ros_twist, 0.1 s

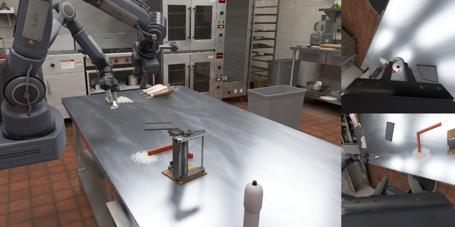R 432 -179 339, 0 63 -78, 5 -77 -63, 56. L 450 254 143, -1 -64 -77, 74 52 -43, 29. Base. Camera 67 -1159 529, 42 86 -30, 90 -44 0

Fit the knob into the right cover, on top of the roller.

right_twist: {linear: {x: 0.000, y: 0.080, z: 0.005}, angular: {x: 0.37, y: 0.41, z: -0.44}}
right_gripper: {position: 0.056}
left_twist: {linear: {x: -0.019, y: -0.217, z: 0.062}, angular: {x: -0.56, y: 0.25, z: 0.23}}
left_gripper: {position: 0.000}
cmd_vel: {linear: {x: 0.000, y: 0.000}, angular: {z: 0.00}}
